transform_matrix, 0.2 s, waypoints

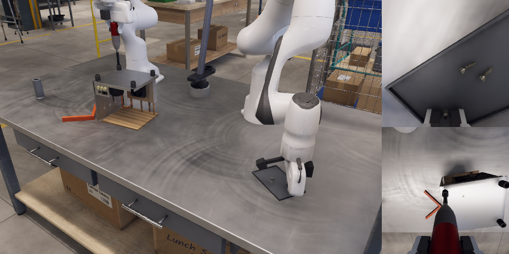R 341 -186 1117, 0 0 -100, 0 100 0, 34. L 452 639 777, 0 0 -100, -90 -44 0, 11. Camera 1266 853 1408, -71 -51 -48, -58 81 0
right matrix: -1.000 0.003 -0.004 0.341 0.003 1.000 -0.005 -0.186 0.004 -0.005 -1.000 1.117; gripper: 0.034
left matrix: 0.444 -0.896 0.002 0.452 -0.896 -0.444 0.002 0.639 -0.001 -0.003 -1.000 0.777; gripper: 0.011

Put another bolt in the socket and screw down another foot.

right matrix: -1.000 0.003 -0.006 0.341 0.003 1.000 -0.003 -0.185 0.006 -0.003 -1.000 1.116; gripper: 0.000
left matrix: 0.444 -0.896 0.003 0.448 -0.896 -0.444 0.002 0.644 0.000 -0.003 -1.000 0.777
